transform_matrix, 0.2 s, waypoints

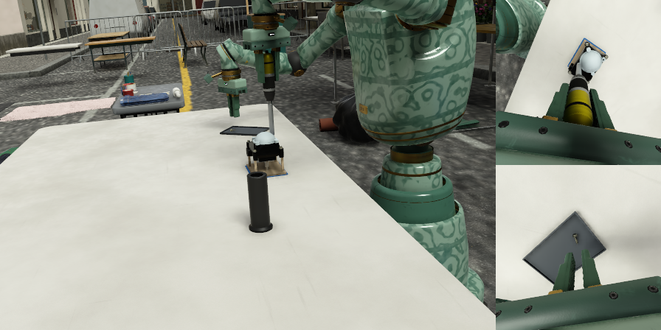R 493 -330 64, 0 0 -100, 45 -89 0, 13. L 459 125 244, 1 -4 -100, 95 31 0, 31. Base. Camera 720 1387 428, -14 -94 -31, -98 17 -8
right matrix: 0.895 0.446 0.000 0.493 0.446 -0.895 0.000 -0.330 0.000 0.000 -1.000 0.064; gripper: 0.013
left matrix: -0.311 0.950 0.012 0.459 0.950 0.311 -0.036 0.125 -0.038 0.000 -0.999 0.244; gripper: 0.031
base: 0.000 0.000 0.000

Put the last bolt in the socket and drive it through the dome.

right matrix: 0.895 0.446 -0.001 0.495 0.446 -0.895 0.000 -0.329 -0.001 0.000 -1.000 0.055
left matrix: -0.311 0.950 0.010 0.459 0.950 0.311 -0.029 0.126 -0.031 0.000 -1.000 0.243; gripper: 0.021
